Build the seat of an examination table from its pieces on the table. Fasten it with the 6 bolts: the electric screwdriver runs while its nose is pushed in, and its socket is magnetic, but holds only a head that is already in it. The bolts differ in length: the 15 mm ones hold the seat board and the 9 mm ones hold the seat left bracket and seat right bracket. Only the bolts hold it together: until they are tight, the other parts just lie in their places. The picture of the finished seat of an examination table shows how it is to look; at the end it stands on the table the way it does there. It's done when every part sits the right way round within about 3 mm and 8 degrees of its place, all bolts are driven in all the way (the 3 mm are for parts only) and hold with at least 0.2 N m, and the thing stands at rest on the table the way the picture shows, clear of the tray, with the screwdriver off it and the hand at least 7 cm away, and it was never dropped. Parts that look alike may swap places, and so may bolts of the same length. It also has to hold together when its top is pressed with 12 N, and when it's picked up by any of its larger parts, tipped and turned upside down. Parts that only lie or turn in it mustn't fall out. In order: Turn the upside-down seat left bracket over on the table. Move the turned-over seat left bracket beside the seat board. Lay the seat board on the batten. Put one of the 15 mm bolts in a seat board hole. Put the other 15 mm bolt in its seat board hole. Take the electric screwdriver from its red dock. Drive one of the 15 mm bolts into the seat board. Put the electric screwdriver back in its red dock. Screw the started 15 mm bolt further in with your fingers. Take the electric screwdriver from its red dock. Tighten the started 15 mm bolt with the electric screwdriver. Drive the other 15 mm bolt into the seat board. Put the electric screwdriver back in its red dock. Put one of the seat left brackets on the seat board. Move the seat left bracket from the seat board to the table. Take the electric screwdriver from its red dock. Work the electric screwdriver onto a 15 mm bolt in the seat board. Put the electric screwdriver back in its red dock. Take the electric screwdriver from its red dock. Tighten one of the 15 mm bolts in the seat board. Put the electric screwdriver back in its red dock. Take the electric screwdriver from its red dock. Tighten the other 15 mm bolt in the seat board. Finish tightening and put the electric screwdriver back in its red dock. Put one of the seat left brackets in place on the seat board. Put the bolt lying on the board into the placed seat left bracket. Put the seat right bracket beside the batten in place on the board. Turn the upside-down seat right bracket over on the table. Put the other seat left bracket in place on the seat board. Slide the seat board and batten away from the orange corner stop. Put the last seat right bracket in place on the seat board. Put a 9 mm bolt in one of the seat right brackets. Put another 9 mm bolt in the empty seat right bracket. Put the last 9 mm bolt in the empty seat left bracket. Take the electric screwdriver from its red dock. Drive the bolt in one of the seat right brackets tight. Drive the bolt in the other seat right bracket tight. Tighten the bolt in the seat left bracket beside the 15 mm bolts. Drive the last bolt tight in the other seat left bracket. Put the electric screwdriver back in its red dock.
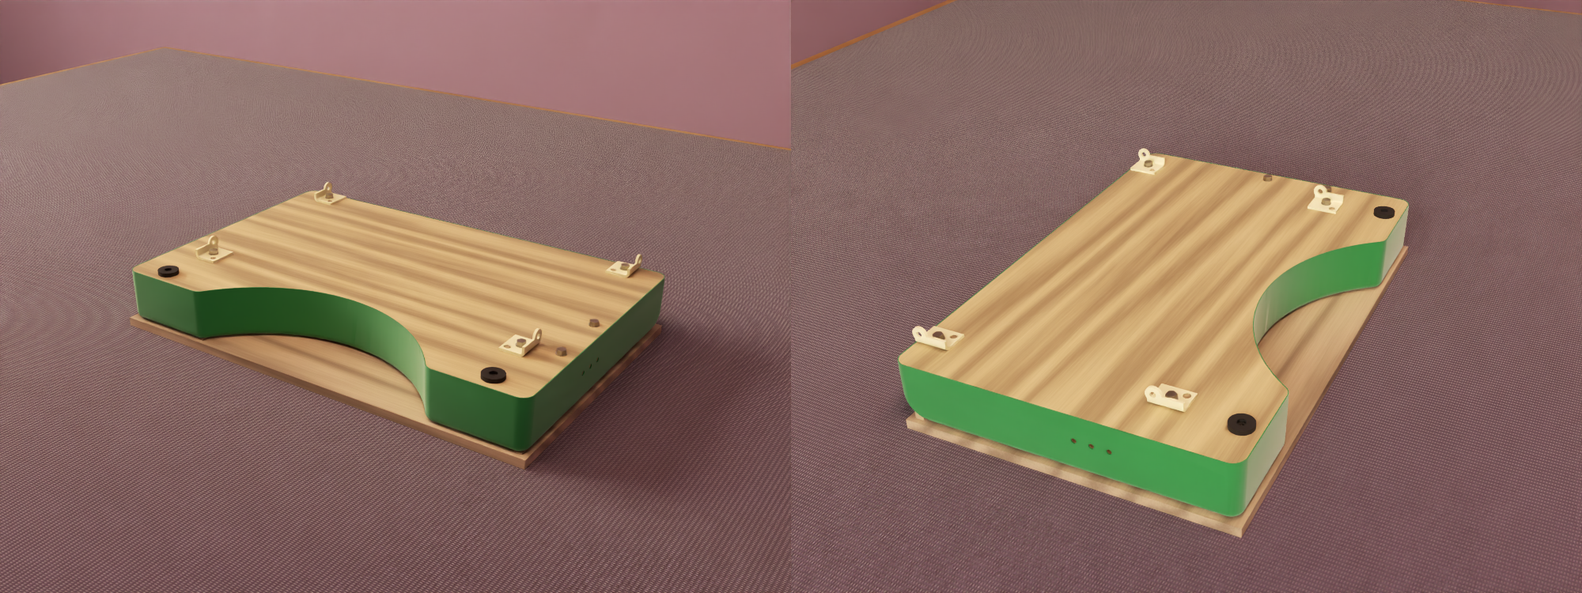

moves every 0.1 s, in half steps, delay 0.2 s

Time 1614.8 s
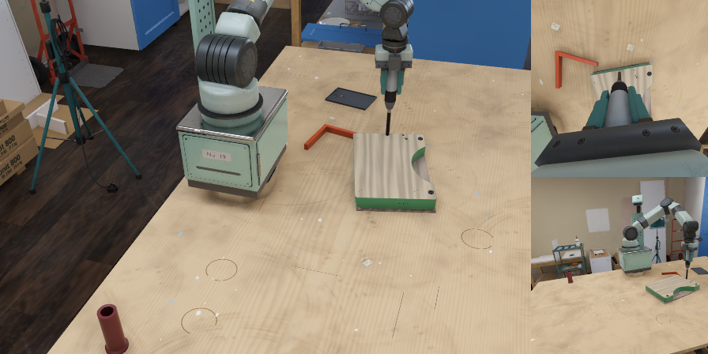C536 R576702624501600500600499491032e507606648

hold
hold
hold
R500502500
hold
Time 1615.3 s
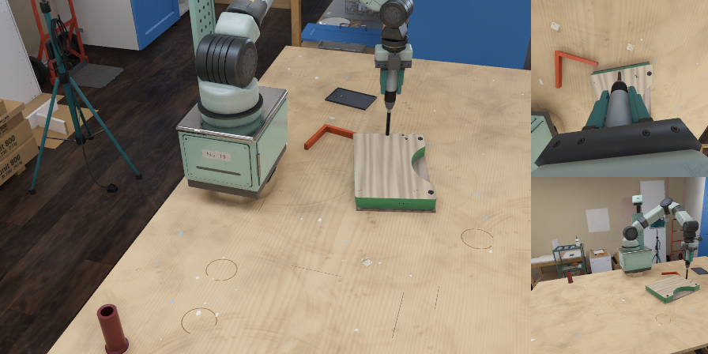C536 R576702624501600500600499491032e507606648

hold
hold
hold
hold
hold
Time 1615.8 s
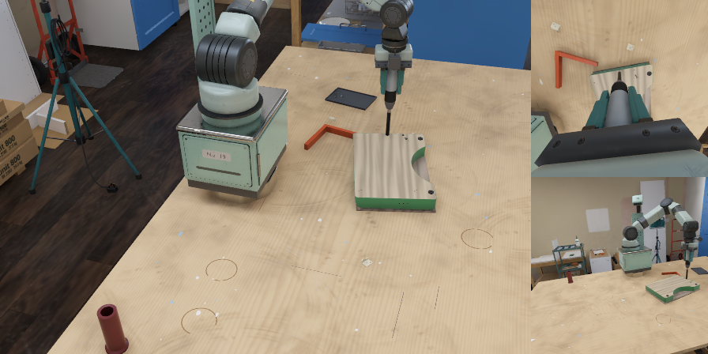C536 R576702624501600500600499491032e507606648

hold
R499504498
R499502498
R500502500
R500502500
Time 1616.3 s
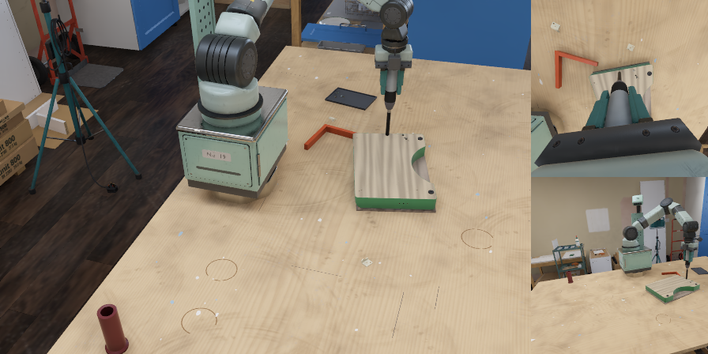C536 R576702624501600500600499491032e507606648

hold
hold
hold
hold
hold
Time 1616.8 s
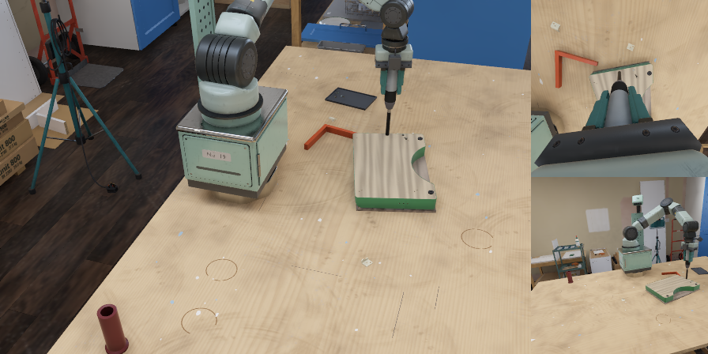C536 R576702624500600500600500491032e507606648

hold
hold
hold
hold
hold
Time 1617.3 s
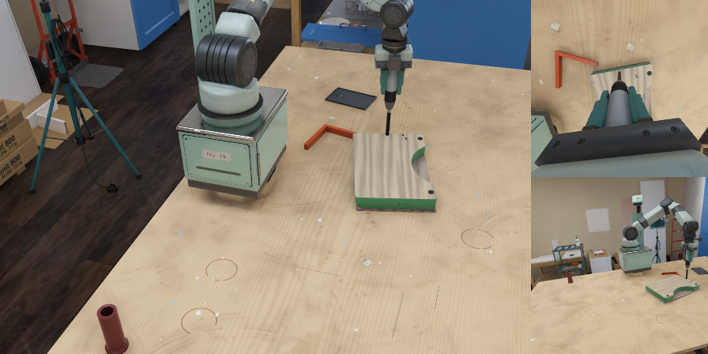C536 R576702624501600500600499491032e507606648

hold
hold
hold
hold
hold
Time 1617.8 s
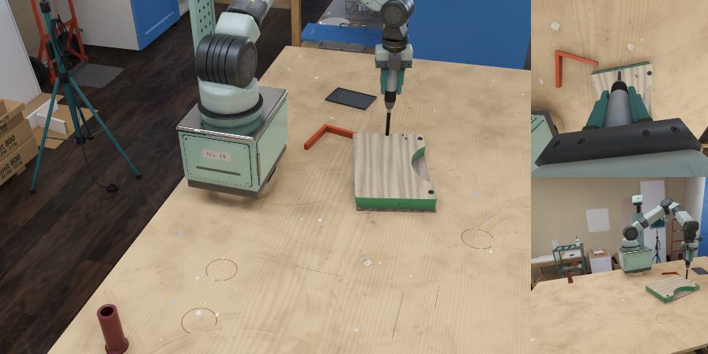C536 R576702624501600500600499491032e507606648

hold
hold
hold
hold
R500502500
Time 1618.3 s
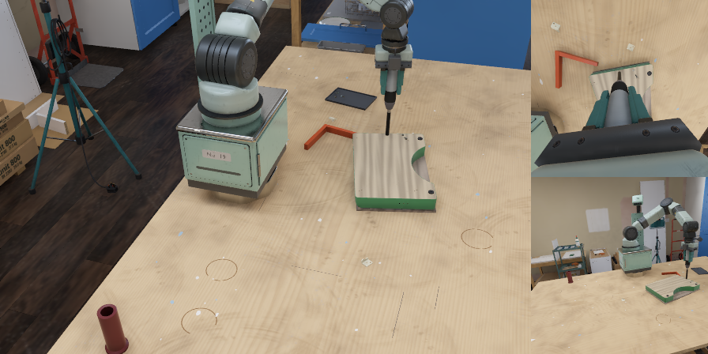C536 R576702624500600500600500491031e507606648

hold
hold
hold
hold
hold
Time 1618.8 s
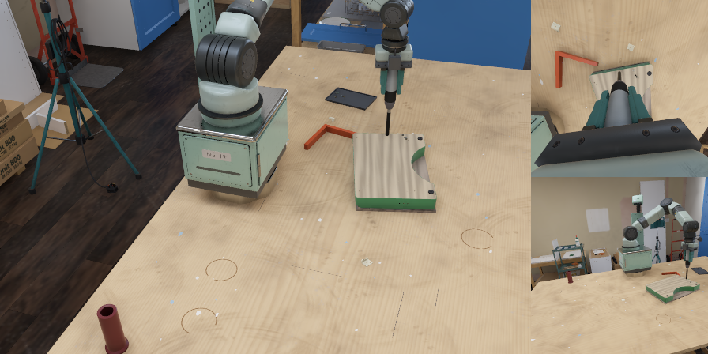C536 R576702624501600501600499491031e507606648

hold
hold
hold
R500504500
R500502500
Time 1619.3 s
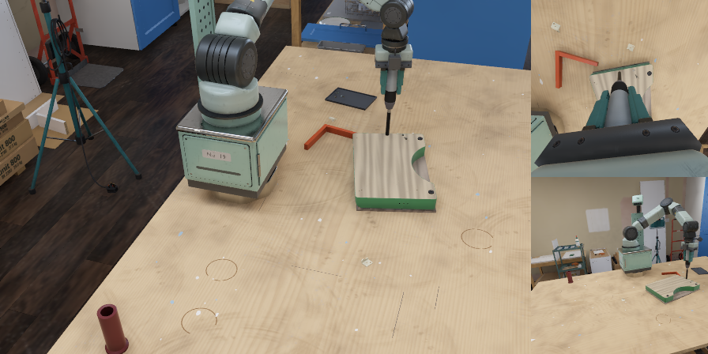C536 R576702624500600500600500491032e507606648

hold
hold
hold
hold
hold
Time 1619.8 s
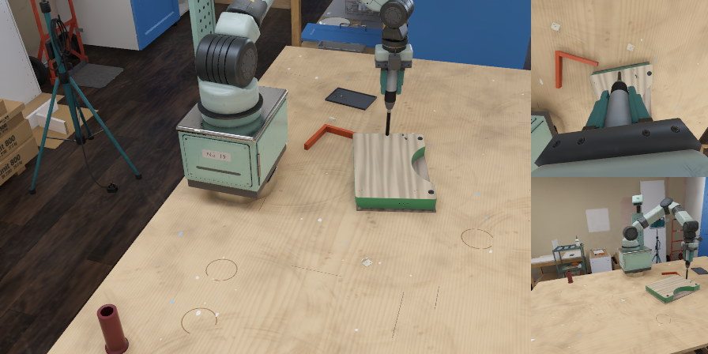C536 R576702624500600500600500491031e507606648

hold
hold
hold
hold
R500504500
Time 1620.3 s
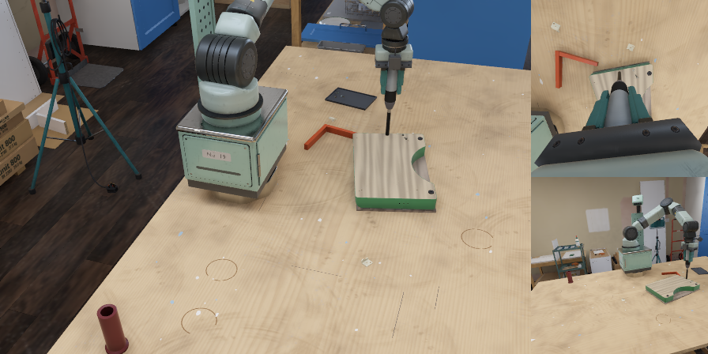C536 R576702624501600500600499491031e507606648

R500502500
hold
R500502500
R500502500
hold
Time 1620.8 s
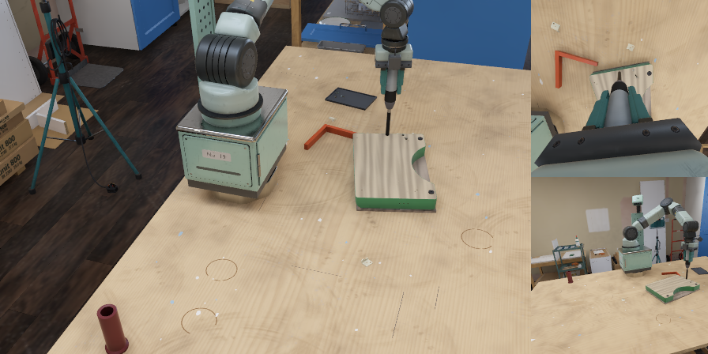C536 R576702624501600500600499491032e507606648

hold
hold
hold
hold
hold
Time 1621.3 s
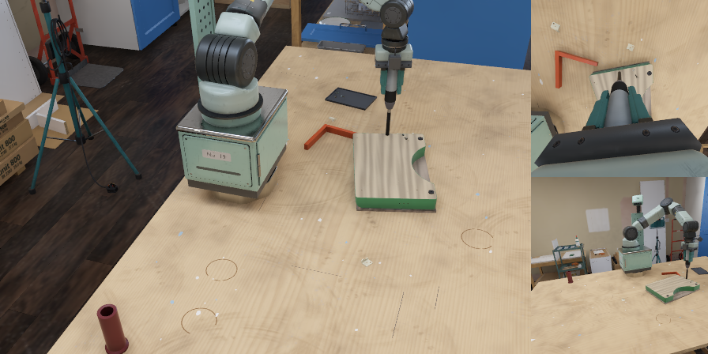C536 R576702624501600500600499491032e507606648

hold
hold
hold
hold
hold
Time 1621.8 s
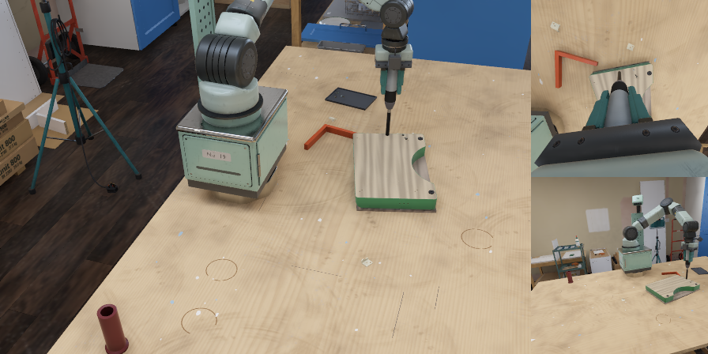C536 R576702624501600499600499491032e507606648

hold
hold
hold
hold
hold
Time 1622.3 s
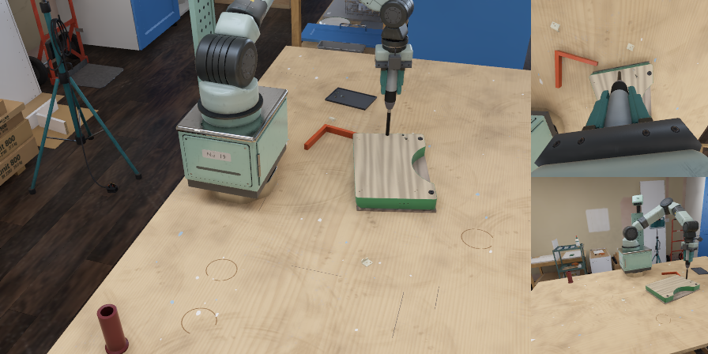C536 R576702624501600500600499491032e507606648

hold
hold
hold
hold
hold
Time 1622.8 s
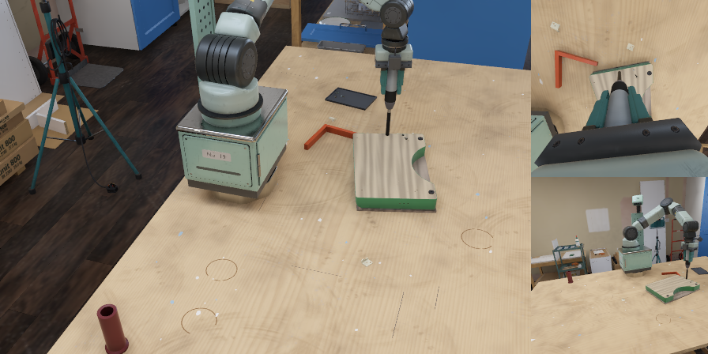C536 R576702624500600500600500491031e507606648

hold
hold
hold
hold
hold
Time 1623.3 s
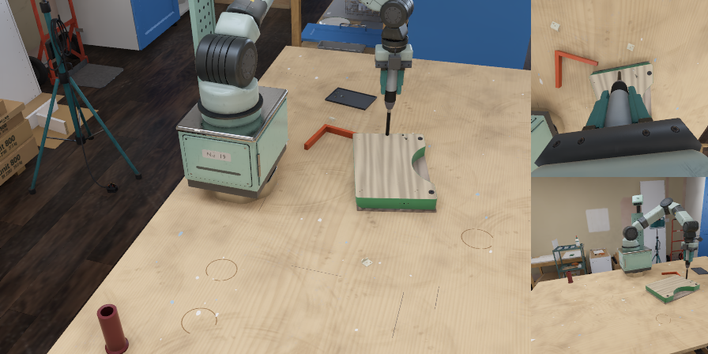C536 R576702624501600500600499491032e507606648

hold
hold
hold
hold
hold
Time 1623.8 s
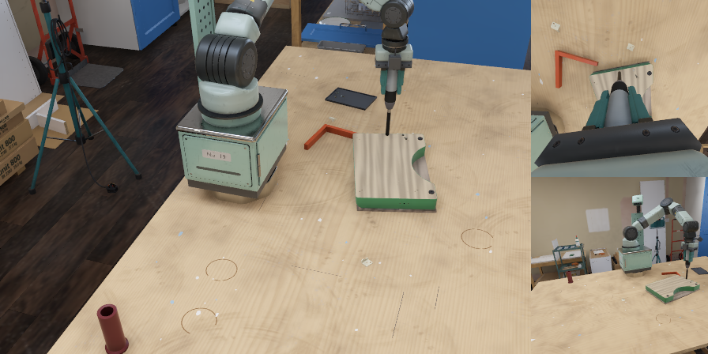C536 R576702624500600500600500491031e507606648

hold
hold
hold
hold
hold
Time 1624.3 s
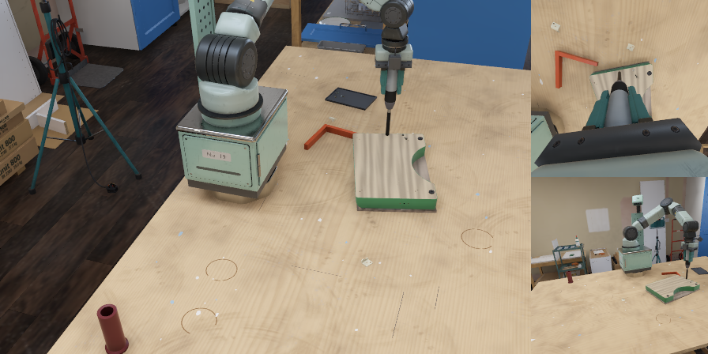C536 R576702624500600500600500491032e507606648

hold
hold
hold
hold
hold
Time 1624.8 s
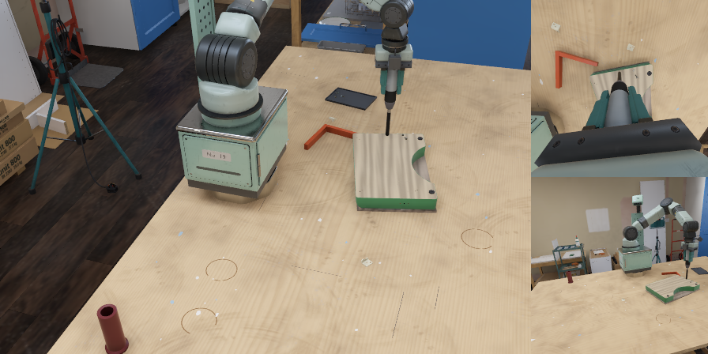C536 R576702624500600500600500491031e507606648

hold
hold
hold
hold
hold
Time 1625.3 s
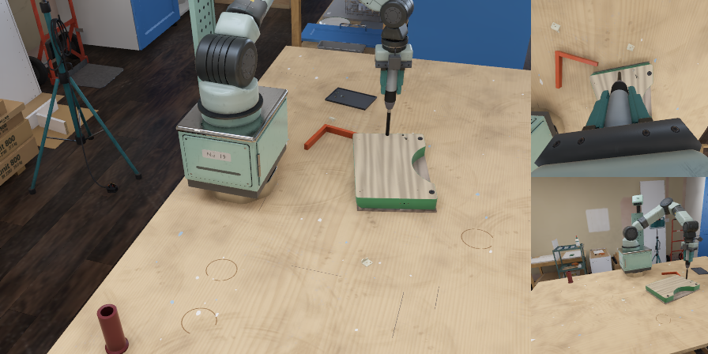C536 R576702624501600500600499491031e507606648

hold
R499504498
R499502498
hold
hold
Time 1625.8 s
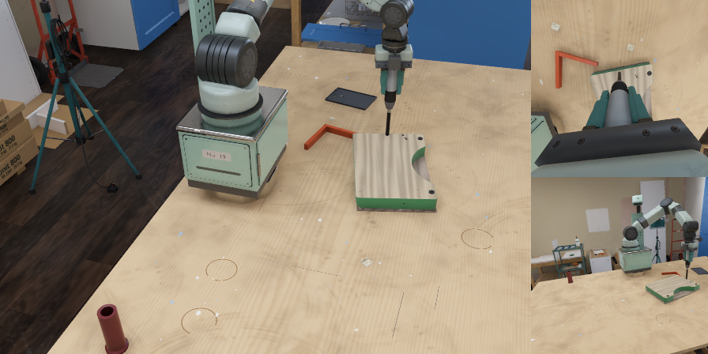C536 R576702624501600500600499491032e507606648

R500502500
Re500508506
hold
hold
hold
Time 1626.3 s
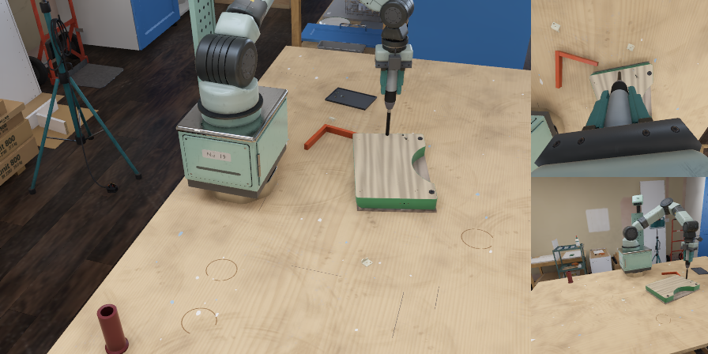C536 R576702624500600500600500491032e507607649

hold
R500504500
R500502500
hold
R500502500
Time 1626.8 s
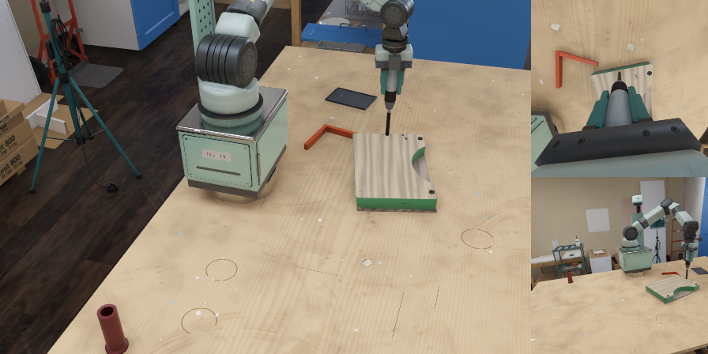C536 R576702624500600500600500491032e507607649

R500502500
hold
hold
hold
hold
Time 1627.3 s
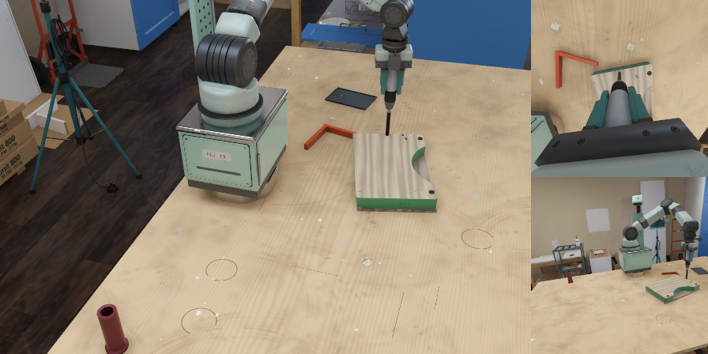C536 R576702624501600500600499491032e507607649

hold
hold
hold
hold
hold
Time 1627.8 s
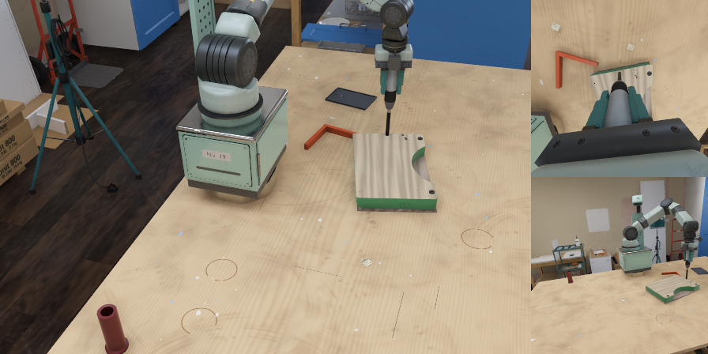C536 R576702624500600500600500491031e507607649

hold
hold
hold
hold
hold
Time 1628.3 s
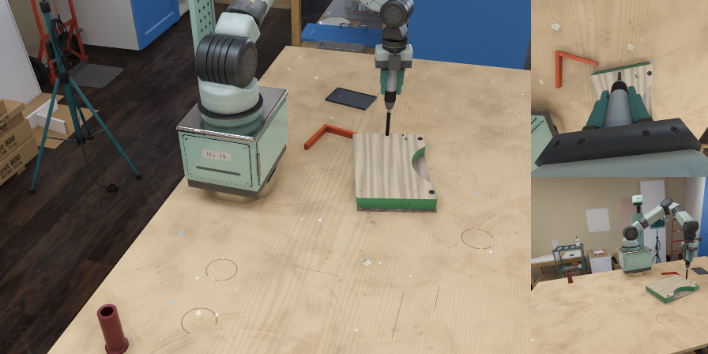C536 R576702624500600501600500491031e507606649

hold
hold
hold
hold
hold
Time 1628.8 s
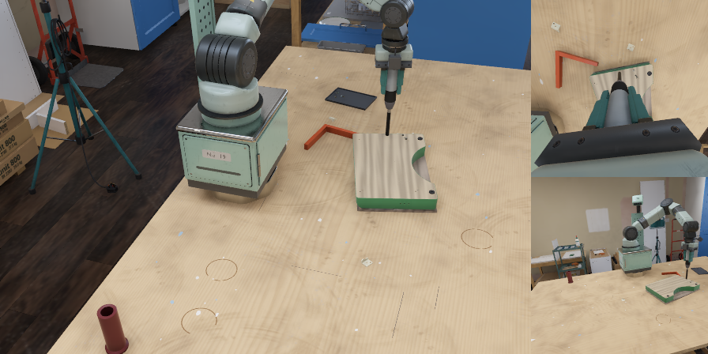C536 R576702624500600500600500491032e507607649

hold
hold
hold
hold
hold
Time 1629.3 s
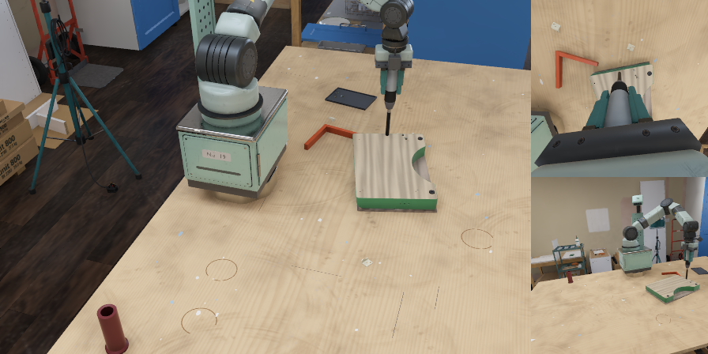C536 R576702624500600500600500491031e507607649

hold
hold
hold
hold
hold
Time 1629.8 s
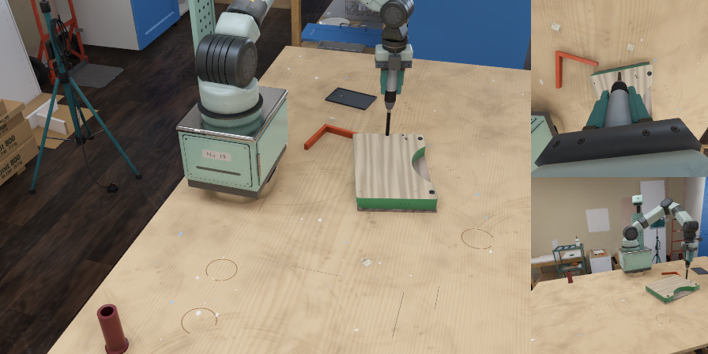C536 R576702624501600500600499491032e507606649

hold
hold
hold
hold
hold
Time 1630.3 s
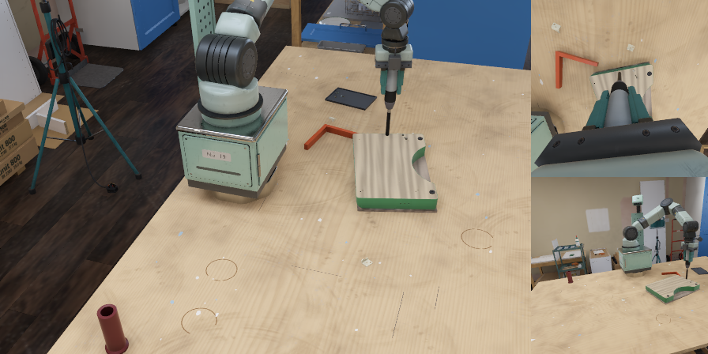C536 R576702624501600501600499491031e507606648

R500504500
hold
R499500498
hold
R500502500
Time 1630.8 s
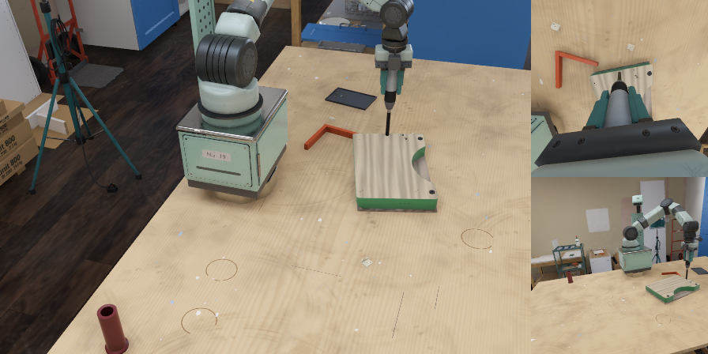C536 R576702624501600500600500491032e507607649

hold
hold
hold
hold
hold
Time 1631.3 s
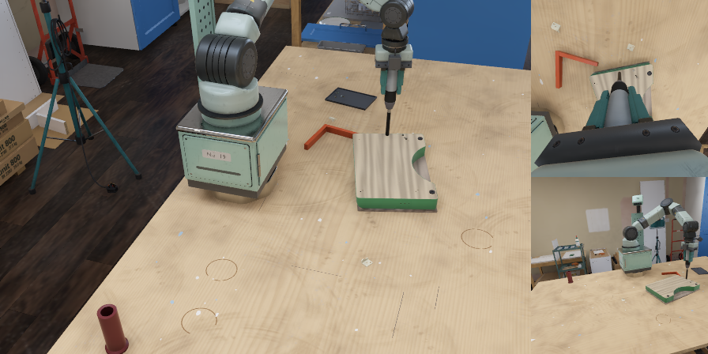C536 R576702624500600500600500491032e507607649

hold
hold
hold
hold
hold
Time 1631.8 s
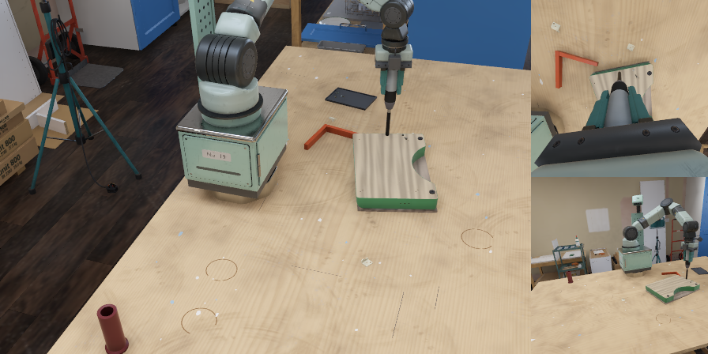C536 R576702624500600500600500491031e507607649

hold
hold
hold
hold
hold
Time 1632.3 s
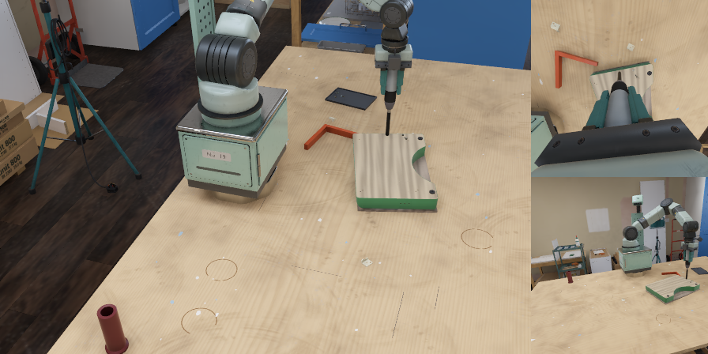C536 R576702624501600500600499491032e507607649

hold
hold
hold
hold
hold
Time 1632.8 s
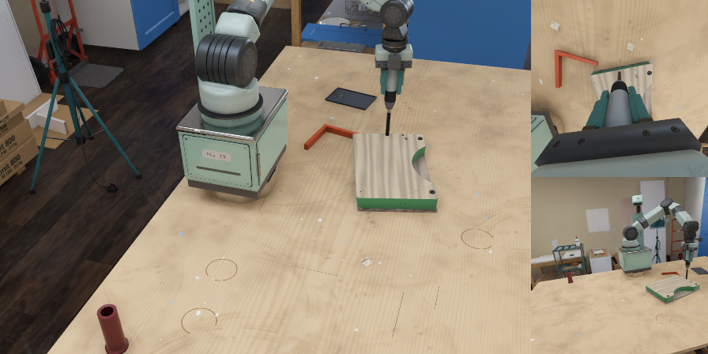C536 R576702624500600500600500491032e507607649

hold
hold
hold
hold
hold
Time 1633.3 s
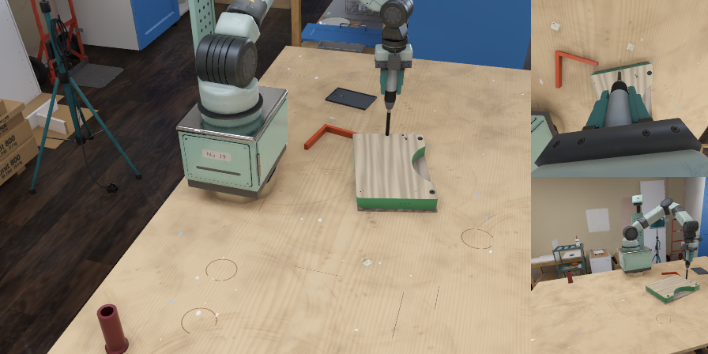C536 R576702624500600500600500491031e507607649

hold
hold
R500504500
R500502500
hold
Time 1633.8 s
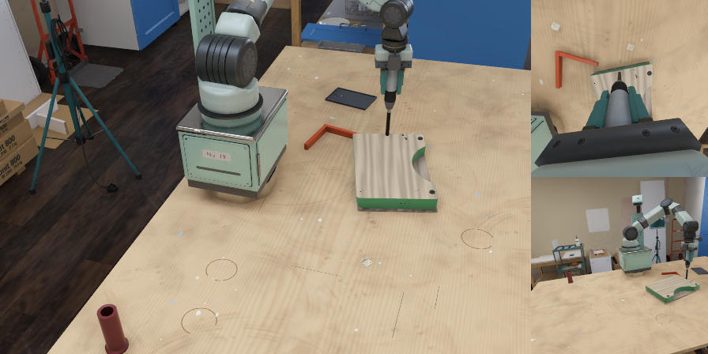C536 R576702624500600500600500491031e507607649

hold
hold
hold
hold
hold
